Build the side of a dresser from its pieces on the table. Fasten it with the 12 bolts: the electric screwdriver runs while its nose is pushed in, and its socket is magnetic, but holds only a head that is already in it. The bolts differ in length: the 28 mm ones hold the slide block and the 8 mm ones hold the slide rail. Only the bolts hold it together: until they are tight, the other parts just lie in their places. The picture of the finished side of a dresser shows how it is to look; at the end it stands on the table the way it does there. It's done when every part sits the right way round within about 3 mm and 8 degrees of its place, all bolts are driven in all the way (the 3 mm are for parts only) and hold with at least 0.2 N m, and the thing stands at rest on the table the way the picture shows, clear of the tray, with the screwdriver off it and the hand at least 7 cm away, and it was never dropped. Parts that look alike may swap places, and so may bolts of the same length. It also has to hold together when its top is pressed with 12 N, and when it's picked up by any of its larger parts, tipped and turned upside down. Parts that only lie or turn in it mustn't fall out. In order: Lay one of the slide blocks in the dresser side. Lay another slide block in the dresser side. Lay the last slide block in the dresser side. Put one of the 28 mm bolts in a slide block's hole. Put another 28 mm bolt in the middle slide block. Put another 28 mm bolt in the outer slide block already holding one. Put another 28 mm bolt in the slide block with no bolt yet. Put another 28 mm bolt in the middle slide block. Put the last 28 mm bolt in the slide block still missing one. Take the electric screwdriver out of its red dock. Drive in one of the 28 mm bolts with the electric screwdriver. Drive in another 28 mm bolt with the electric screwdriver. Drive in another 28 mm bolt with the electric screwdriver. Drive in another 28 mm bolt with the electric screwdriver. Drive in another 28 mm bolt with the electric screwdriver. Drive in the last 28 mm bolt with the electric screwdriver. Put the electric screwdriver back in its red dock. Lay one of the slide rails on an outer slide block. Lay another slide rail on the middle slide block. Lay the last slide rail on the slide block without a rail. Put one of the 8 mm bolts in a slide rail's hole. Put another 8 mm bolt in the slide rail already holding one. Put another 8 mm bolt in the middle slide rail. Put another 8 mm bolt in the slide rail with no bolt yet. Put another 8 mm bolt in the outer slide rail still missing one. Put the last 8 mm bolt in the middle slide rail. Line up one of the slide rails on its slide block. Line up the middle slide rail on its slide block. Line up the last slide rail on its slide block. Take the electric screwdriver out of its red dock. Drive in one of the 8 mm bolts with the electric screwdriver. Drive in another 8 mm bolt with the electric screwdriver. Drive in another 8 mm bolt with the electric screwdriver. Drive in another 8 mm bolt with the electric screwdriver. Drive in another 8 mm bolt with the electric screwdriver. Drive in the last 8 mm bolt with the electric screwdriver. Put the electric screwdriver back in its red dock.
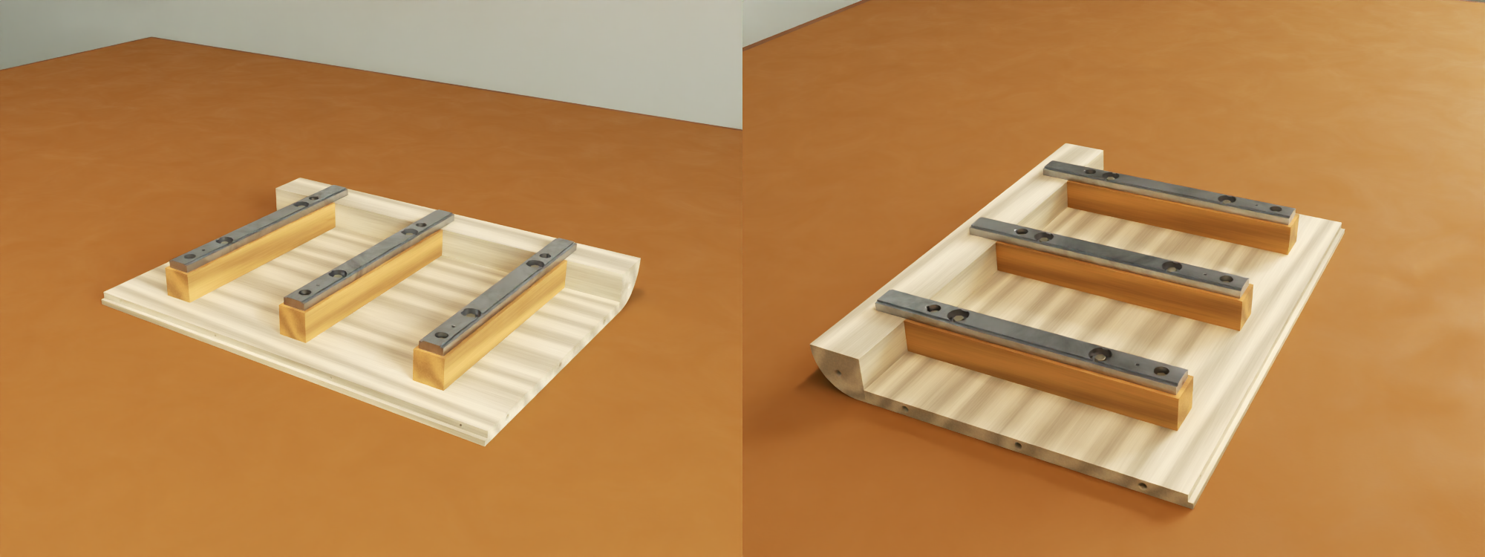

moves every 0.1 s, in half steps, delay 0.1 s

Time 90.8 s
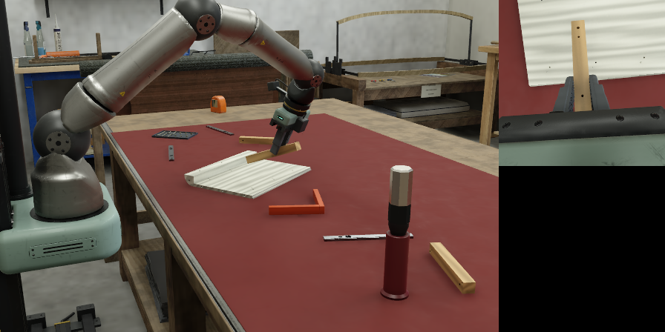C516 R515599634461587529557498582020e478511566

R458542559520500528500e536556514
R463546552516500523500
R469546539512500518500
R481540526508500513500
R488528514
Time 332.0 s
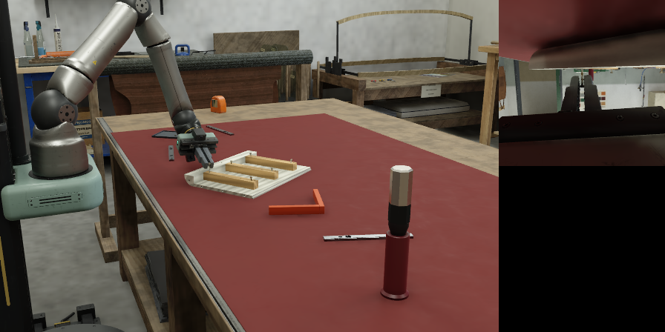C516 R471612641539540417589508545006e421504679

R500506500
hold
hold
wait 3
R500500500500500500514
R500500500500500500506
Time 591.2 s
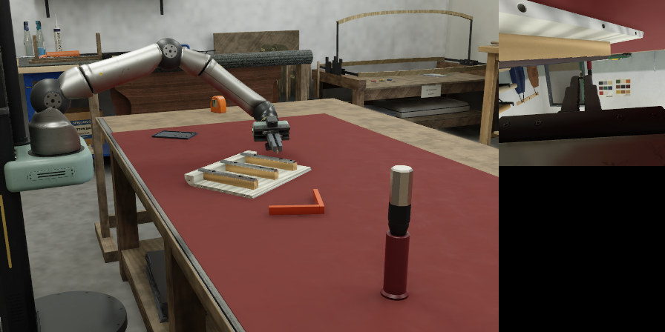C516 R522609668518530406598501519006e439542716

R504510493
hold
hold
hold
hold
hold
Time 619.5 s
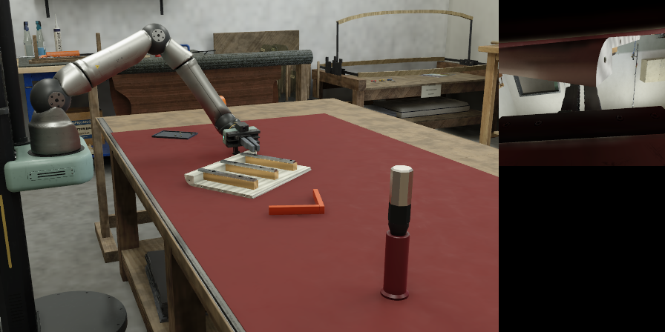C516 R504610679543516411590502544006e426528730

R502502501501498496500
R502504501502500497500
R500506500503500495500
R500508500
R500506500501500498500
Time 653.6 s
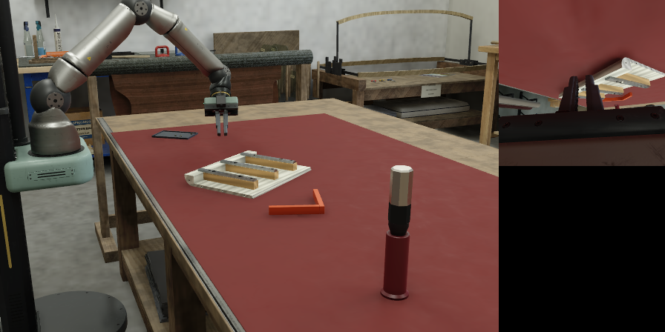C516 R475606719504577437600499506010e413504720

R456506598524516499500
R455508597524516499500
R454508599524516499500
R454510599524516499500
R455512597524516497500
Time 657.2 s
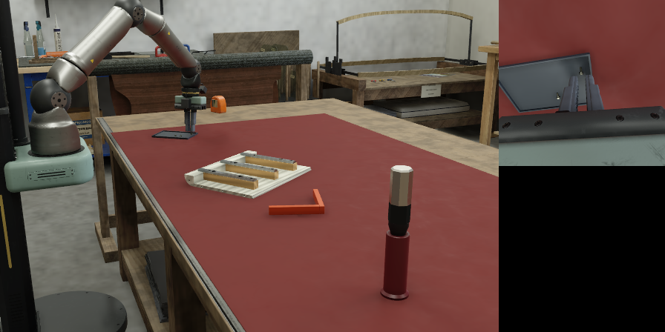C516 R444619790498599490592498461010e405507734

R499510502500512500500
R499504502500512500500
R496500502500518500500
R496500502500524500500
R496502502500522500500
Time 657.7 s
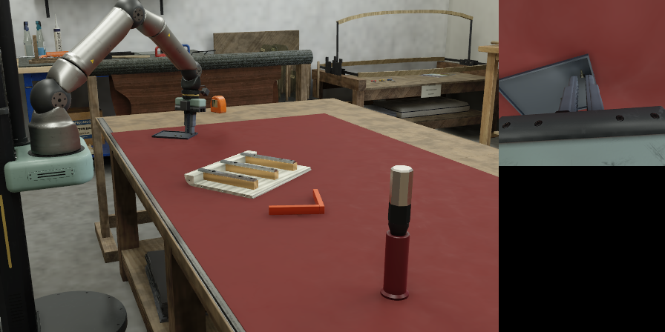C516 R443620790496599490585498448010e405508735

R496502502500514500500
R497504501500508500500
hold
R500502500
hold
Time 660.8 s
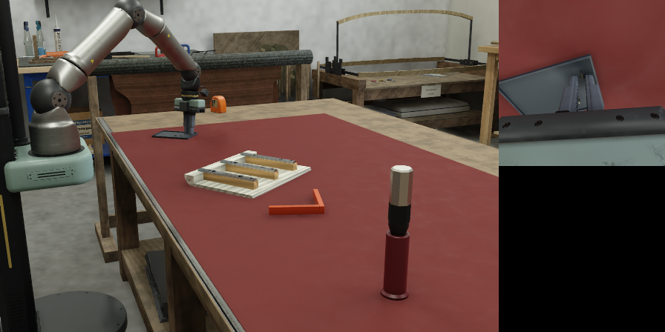C516 R443621791497599490587498451006e405508735

hold
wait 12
R498496499
R499490497
R501484496501502503500
R504480486501506506500
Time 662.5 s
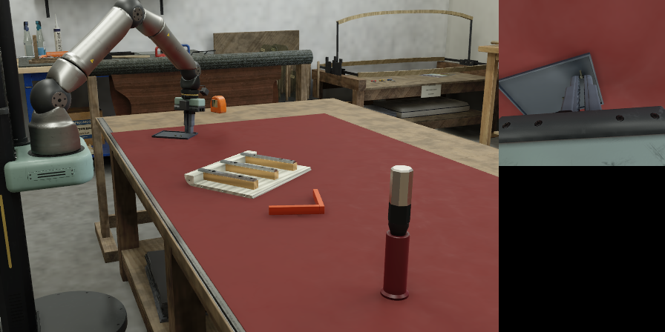C516 R443619790496599490587499451006e405507734

R509476472503510509500
R514476457506518513500
R520478441506524516500
R522482435507528519500
R523484433508530520500
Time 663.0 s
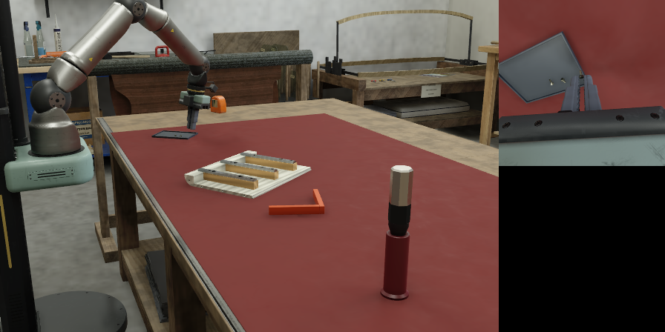C516 R447613777482598497576512436006e410502723

R523488433510530521500
R522488431510528521500
R522490431507528522500
R521490432507530522500
R521492432508530520500
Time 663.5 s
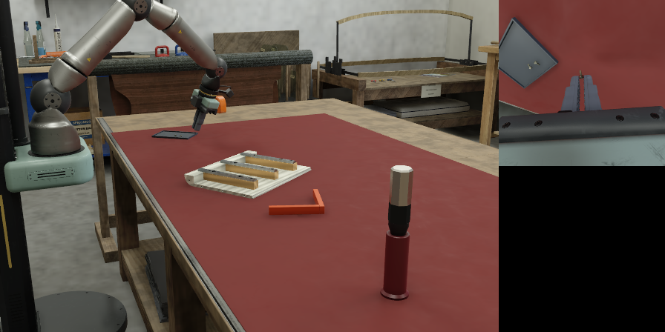C516 R454609759464593513551531420006e417501708

R521492432508528520500
R521492432508528520500e525506440
R521494432508528520500
R521494432510530521500
R523494433510530521500
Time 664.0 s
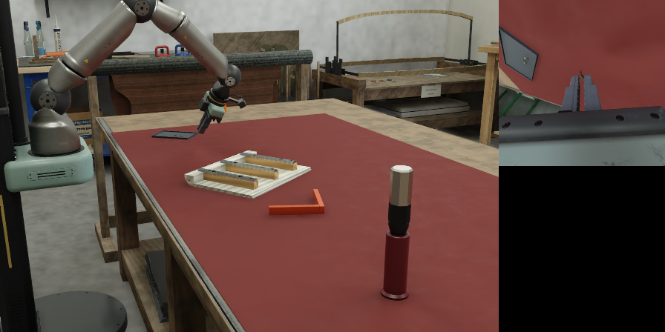C516 R460607740454583532520545413006e423502692

R522492431508528520500
R522494431508528520500
R521494432508528520500
R523494433508530520500
R524494432508530520500
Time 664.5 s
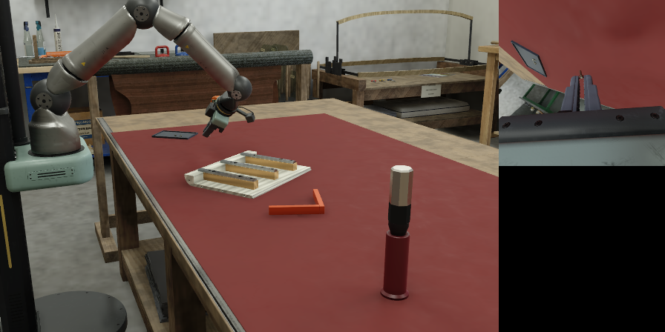C516 R467605721451570552487553416006e427507678

R522494431508528520500
R521496432508528520500
R521496432509530518500
R520496430511530519500
R520496430510528521500
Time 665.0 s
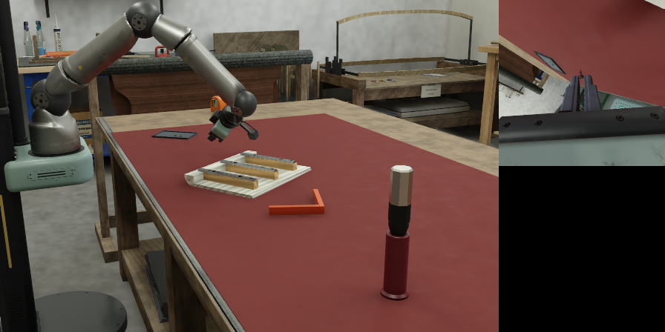C516 R473604701457556571455554429006e429513663

R522496431508528520500
R524496432508530520500
R523498433508530520500
R523498433508528520500
R521498432509528518500
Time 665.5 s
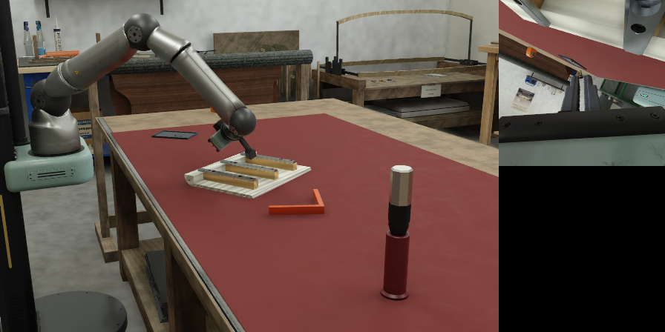C516 R480603682468542585428547449006e430520650

R521498432511530519500
R521498432510530521500
R521500432508530520500
R523502433509530518500
R521502432508528520500
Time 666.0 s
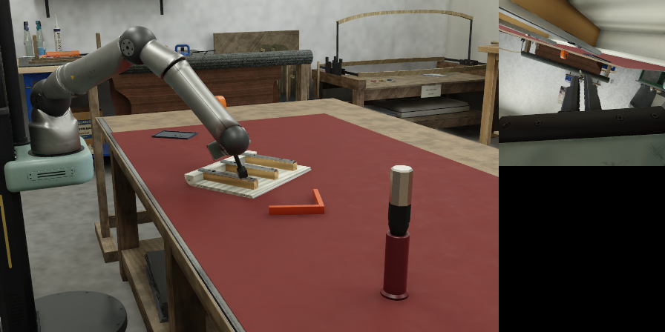C516 R486603663487530595410535476006e429528638

R521500432508528520500
R521500432509530518500
R522502431509532518500
R523502433510530521500
R523506433510530521500
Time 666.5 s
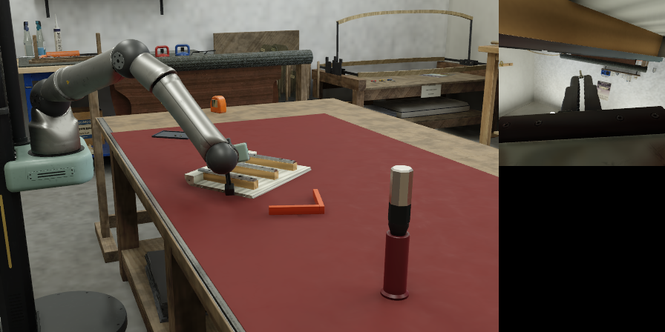C516 R491604643509521597402518505006e426536628

R523508433509530518500
R519510438508528517500
R519514446509524516500
R515518459507518512500
R508516474503512507500
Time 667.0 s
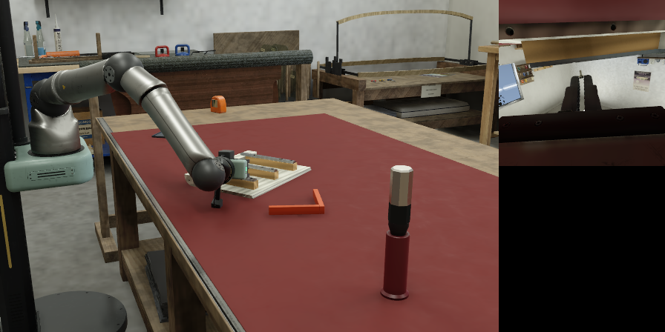C516 R496608627528516594404501529006e422543620

R503512488501506503500
R502508497
R500504500
hold
hold
hold
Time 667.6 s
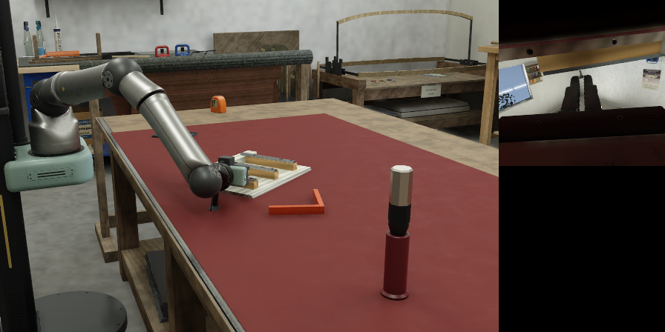C516 R497610626531517594405500531006e422545619

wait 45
R500502500
R500504500
R500506500
R500508500
R500506500
R500504500
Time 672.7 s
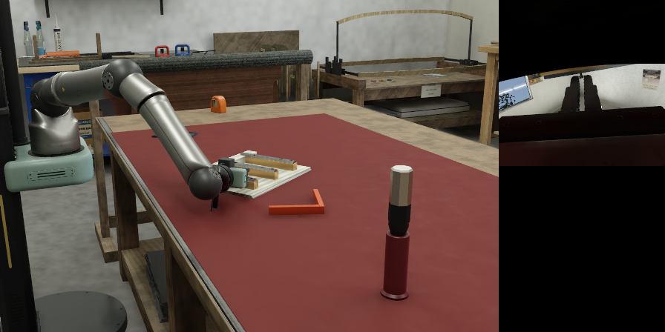C516 R497611626531516594405500531006e422546619

R500504500
hold
hold
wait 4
R500500500502500501514
R500500500502500501506
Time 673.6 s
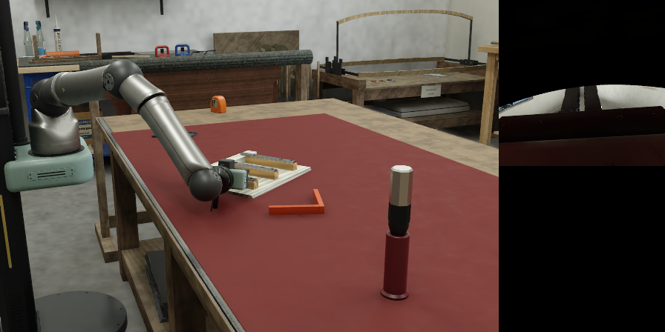C516 R497612626531516594405500531006e422546619

hold
hold
R500498500500500500506
R500494500
R500492500
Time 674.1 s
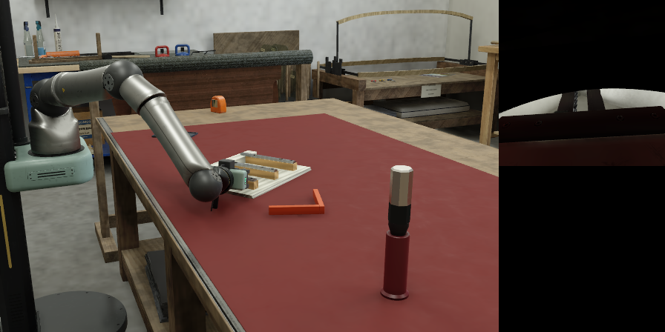C516 R497611626531516594405499531018e422546619

R500490500
R500492500
hold
hold
hold
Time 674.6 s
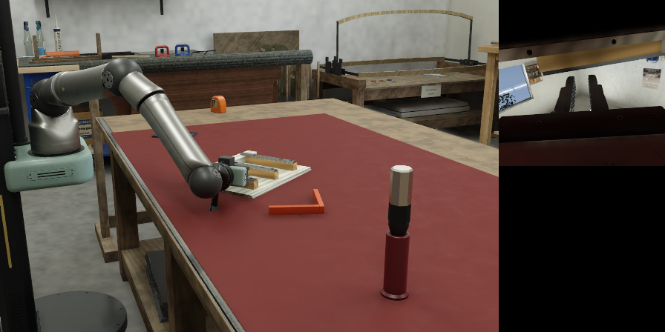C516 R497610626531516594405499531018e422545619

hold
hold
hold
hold
hold
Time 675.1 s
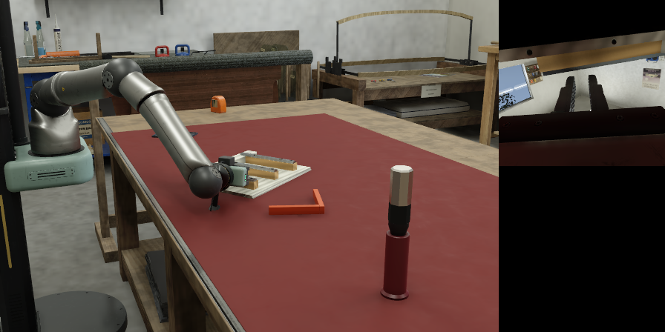C516 R497610626531516594405499531018e422545619

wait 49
R500498500
R499496502
R498492506497500501500
R493482517494500501500
R488472533492500502500
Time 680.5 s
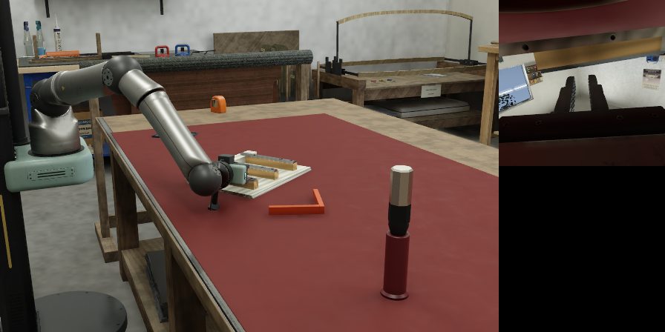C516 R496608627531518593405499531018e422541621

R481464550488500504500
R475462567484500506494e492402555
R467464582481498507500
R466470590481498507500
R466476595478498507500
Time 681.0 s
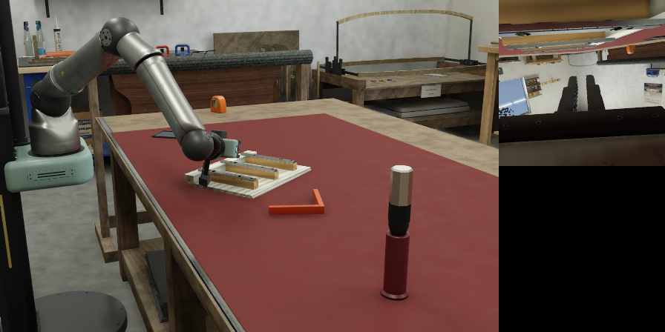C516 R489598646529533590405499531012e418515635

R465482597478498507500
R465486597478498507500
R464488594478498507500
R464490594477498509500
R464494594477500509500
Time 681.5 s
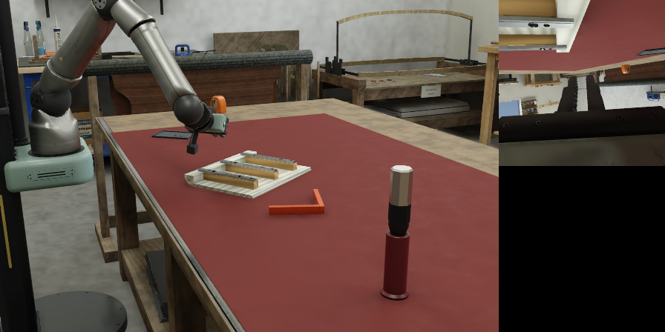C516 R479594673525553581405499530012e409495655

R463496595478500507500
R463498595478498507500
R465500597478498507500
R467500596478500507500
R466502595478500507500
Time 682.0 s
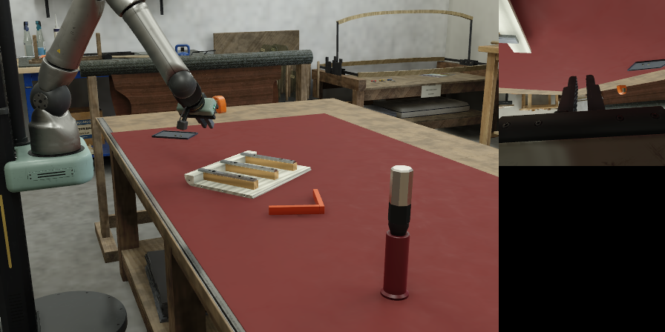C516 R469594699521570568405499531012e397483673

R465504597478498507500
R465508597478498507500
R463510595478500507500
R463510595478500507500
R464512594478500507500
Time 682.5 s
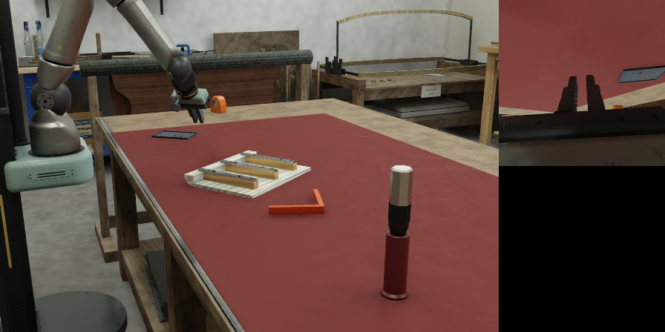C516 R459596725515584553405498530012e388479686

R466514595478500507500
R466516595478500507500
R465520592478500507500
R467522593478500507500
R466524595478500507500
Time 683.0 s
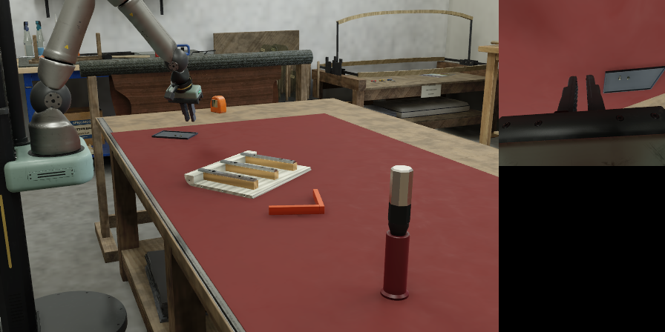C516 R450601751509594534405498530012e387480702

R465526592479500506500
R466532590479500506500
R470540585481500507500
R471546577484500506500
R475546563485500504500
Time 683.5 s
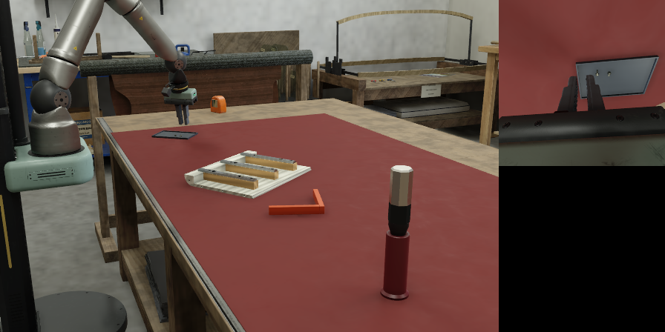C516 R441610775503599516405498530012e386489725

R483540544489500502500
R491532528494500501500
R497518512
R498510506
hold
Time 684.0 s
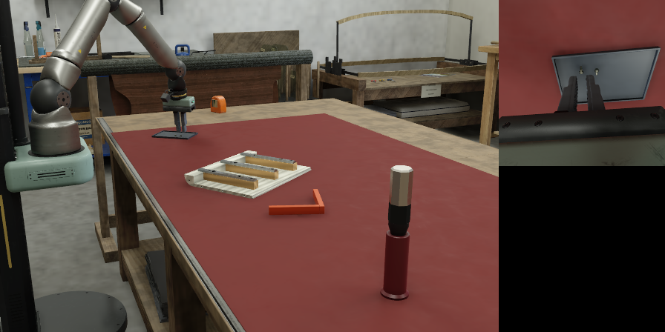C516 R438617782501599510405498530012e387495734

hold
hold
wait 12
R500502500
R500506500
R500512500
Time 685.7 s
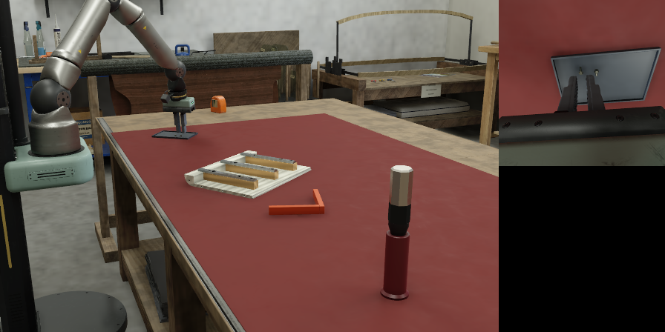C516 R438618782501599511405498530012e387495734

R500514500
R500510500
R500506500
hold
R499502502
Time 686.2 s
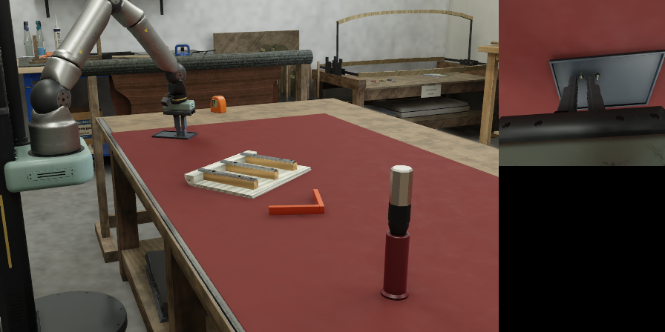C516 R438621782501599511405498530012e388497735

hold
hold
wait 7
R500500500500500500488
hold
hold
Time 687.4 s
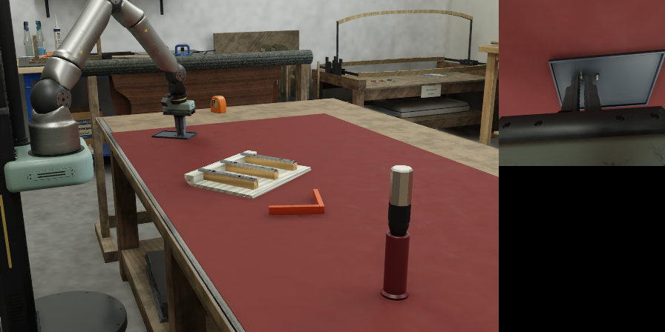C516 R438621782501599511405498530006e388497735

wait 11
R500498500
R501494498
R501486498
R502478497
R503462488503502499500
R507446476506502499500
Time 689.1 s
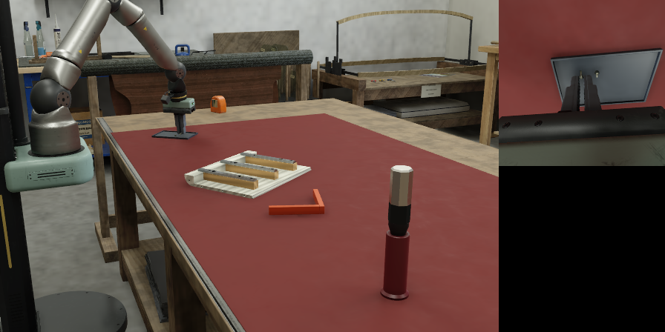C516 R439617781501599511405498530006e386494733

R511432462509502497500
R516426451512502496500
R519426438515504496500
R519432431516504494500
R521440425517504492500
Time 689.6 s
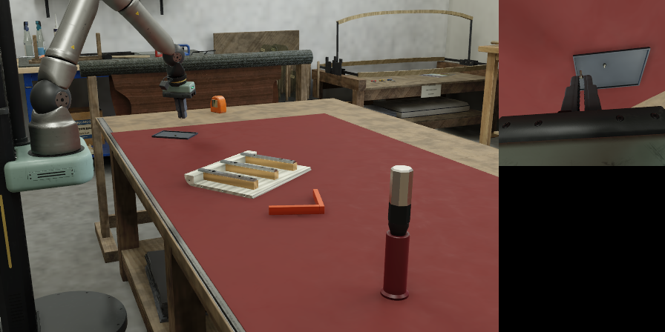C516 R442598768506597522405498533006e380481712

R523446419519504493500
R523454415522504493500
R524458410522506493500
R525462408520506492500
R525466408521504490500
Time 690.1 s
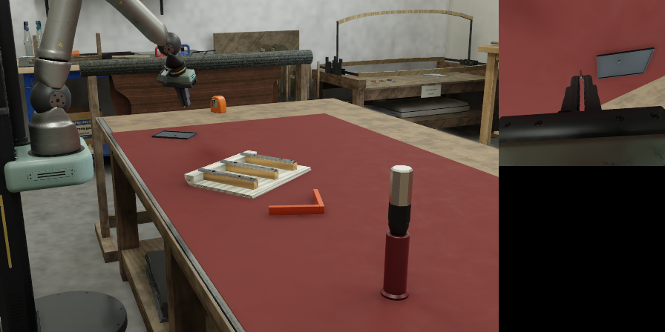C516 R449585745514591540407499537006e372474692

R524472406523504491500
R525476404523506491500
R526480402521506490500
R526484402522504488500
R528490403522504488500
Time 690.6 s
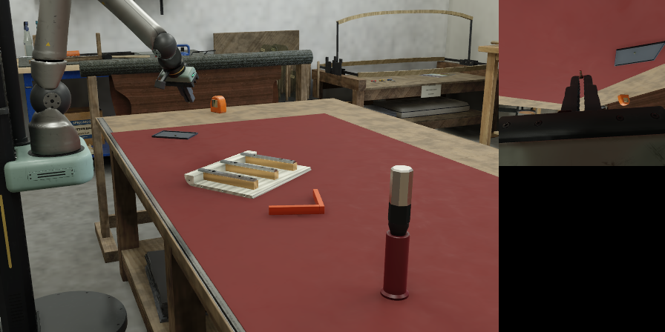C516 R455578719525578557409499541006e369473684

R528494403522506488500
R528498403522506488500
R529504402522504488500
R529508402522504488500
R528512403522506488500
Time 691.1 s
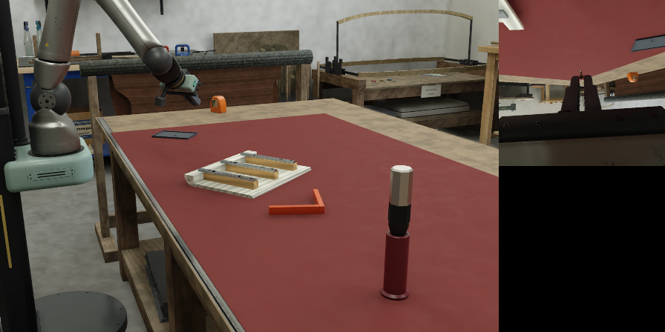C516 R463577692536561571411500545006e385477679

R528518403522506488500
R529524406522506488500
R526528407521506487500
R523532407521506487500
R524538410521506487500
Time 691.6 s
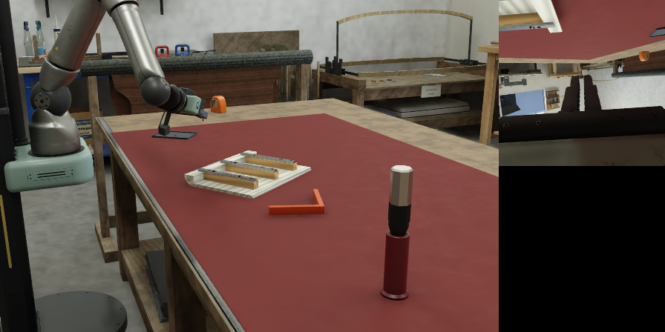C516 R471583666546541579413501550006e407491664

R523546415519504489500
R522556423518504488500
R519564431515506488500
R515568441513506492500
R512568453511504495500
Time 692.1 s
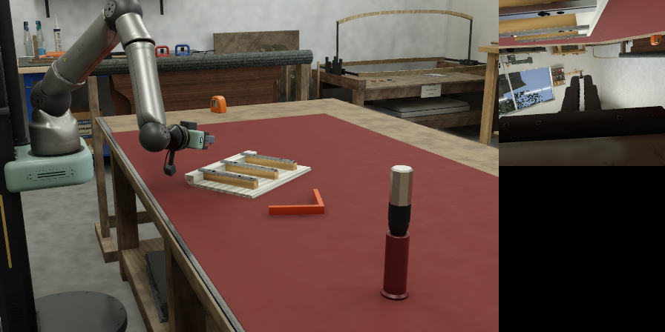C516 R476598644553522582416501554006e422513644

R509556468506502494500
R505540482
R503524492e500518478
R501512498502500501500
hold
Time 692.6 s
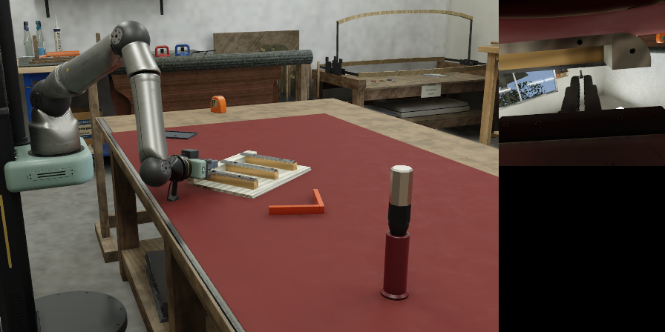C516 R478609638554517582416502555006e424523636

hold
Re493496496
hold
hold
hold
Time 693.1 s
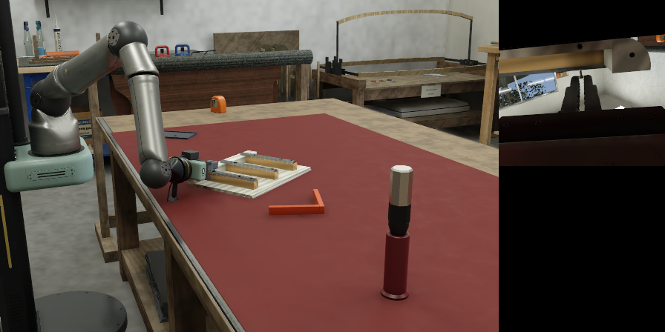C516 R478610638554516582416501555006e424523635

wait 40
R500502500
hold
R500504500
R500506500
R500508500
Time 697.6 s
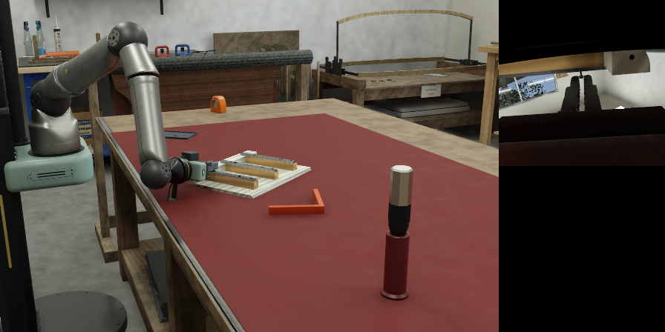C516 R478611638554516583416501555006e424524635

R500506500
R501504498
hold
R500502500
hold
hold
